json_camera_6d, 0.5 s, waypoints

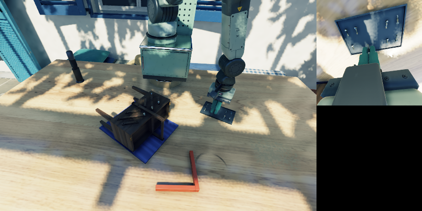R 260 20 687, -2 76 65, 85 35 -39, 6. Camera 502, 1 -75 -66
{"arm": {"position": [0.260, 0.020, 0.687], "rotation": [0.526, -0.545, 0.652, 0.850, 0.355, -0.389], "gripper": 0.006}}

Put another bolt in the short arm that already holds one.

{"arm": {"position": [0.169, -0.063, 0.614], "rotation": [0.575, -0.096, 0.812, 0.755, 0.446, -0.482], "gripper": 0.000}}
